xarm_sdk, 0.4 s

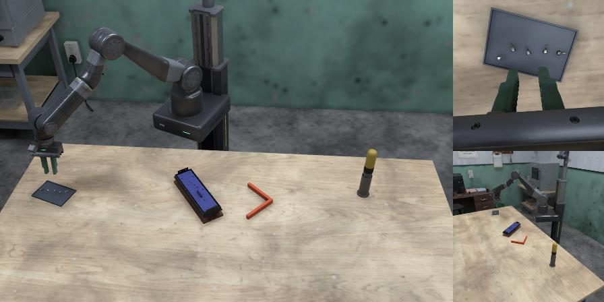R 672 -255 103, 17 5 -98, 38 -93 1, 23. Base. Camera 1584 1017 1344, -68 -37 -64, -46 89 -2
arm.set_servo_cartesian([672.5, -255.1, 103.2, 179.2, -10.3, 22.5])
arm.set_gripper_position(178)
base.move(0.0, 0.0, 0.0)

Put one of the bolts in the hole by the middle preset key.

arm.set_servo_cartesian([680.8, -254.8, 58.4, 179.6, -4.2, 35.9])
arm.set_gripper_position(127)
base.move(-0.1, 0.1, 0.0)
